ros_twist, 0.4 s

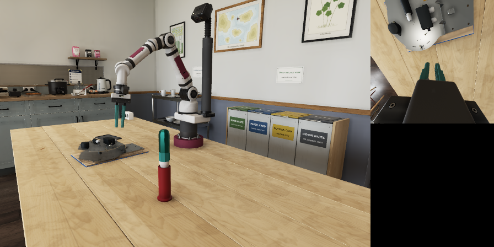R 419 34 169, 13 6 -99, -95 30 -10, 14. Camera 809 1027 377, -60 -78 -19, -80 61 1

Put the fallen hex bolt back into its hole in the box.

twist: {linear: {x: 0.047, y: -0.143, z: -0.129}, angular: {x: 0.12, y: 0.15, z: -1.19}}
gripper: {position: 0.014}
